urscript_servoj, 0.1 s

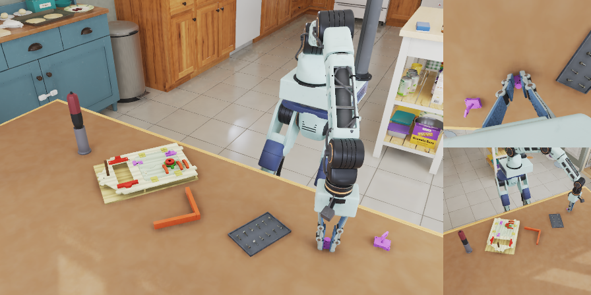R joints -24 63 5 65 -6 52 11, 595 282 21, -1 0 -100, 33 -95 0, 17. Torso joints 346. Base. Camera 1342 433 773, -71 -45 -54, -54 84 0
servoj([-0.4128, 1.1061, 0.0921, 1.1371, -0.1013, 0.9017, 0.1863])
rq_move(223)
set_torso([0.346])
set_base([0.000, 0.000, 0.0000])

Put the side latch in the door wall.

servoj([-0.4134, 1.1046, 0.0914, 1.1394, -0.1015, 0.9003, 0.1874])
rq_move(232)
